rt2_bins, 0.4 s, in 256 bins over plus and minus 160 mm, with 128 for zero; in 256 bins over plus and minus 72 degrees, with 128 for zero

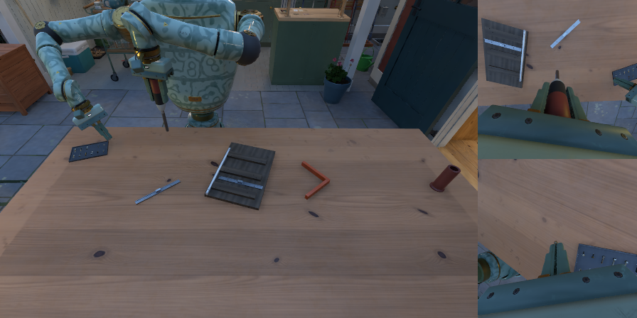R 368 -334 89, 11 39 -91, 63 -74 -24, 2. L 453 -51 317, 0 0 -100, -26 -96 0, 32. Base. Camera 1119 200 690, -72 0 -69, -1 100 1

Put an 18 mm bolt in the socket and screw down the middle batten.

0 151 199 144 157 103 142 254 128 128 128 128 128 128 205 128 128 128
